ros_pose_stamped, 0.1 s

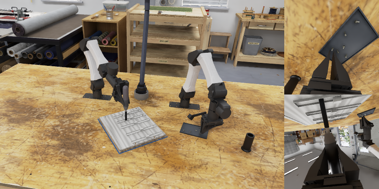R 319 -34 136, 66 69 -30, -72 69 0, 31. L 348 395 23, 0 0 -100, -96 -29 0, 9. Camera 1373 222 798, -86 -14 -49, -17 99 2
right_pose: {position: {x: 0.3191, y: -0.0339, z: 0.1360}, orientation: {x: -0.315, y: 0.742, z: 0.232, w: 0.544}}
right_gripper: {position: 0.0311}
left_pose: {position: {x: 0.3478, y: 0.3950, z: 0.0234}, orientation: {x: 0.804, y: -0.595, z: -0.001, w: 0.000}}
left_gripper: {position: 0.0088}

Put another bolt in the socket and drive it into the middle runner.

right_pose: {position: {x: 0.3190, y: -0.0340, z: 0.1358}, orientation: {x: -0.316, y: 0.741, z: 0.233, w: 0.545}}
right_gripper: {position: 0.0266}
left_pose: {position: {x: 0.3469, y: 0.3945, z: 0.0171}, orientation: {x: 0.804, y: -0.594, z: 0.000, w: 0.000}}
